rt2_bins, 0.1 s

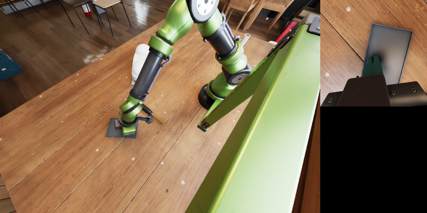R 240 457 19, 20 32 -93, 85 -52 0, 2. Camera 21 450 528, 30 -36 -88, -77 -64 0

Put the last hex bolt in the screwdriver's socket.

0 128 128 130 127 129 128 255
